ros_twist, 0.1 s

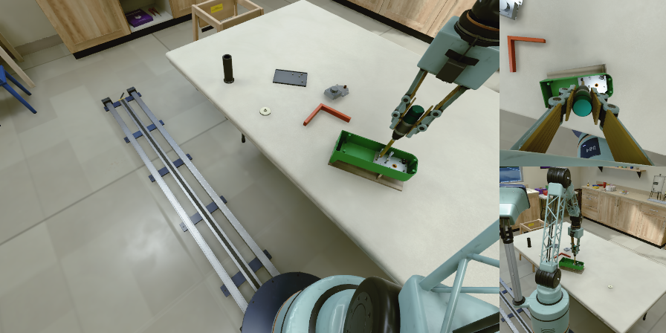R 509 -189 201, 1 1 -100, -64 -77 -1, 33. Base. Head 2 57. Camera 50 213 664, 55 2 -84, 4 -100 0

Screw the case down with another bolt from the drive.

twist: {linear: {x: 0.002, y: 0.000, z: 0.009}, angular: {x: 0.00, y: 0.00, z: 0.05}}
gripper: {position: 0.000}
cmd_vel: {linear: {x: 0.000, y: 0.000}, angular: {z: 0.00}}
head: {pan: 0.00, tilt: 0.00}
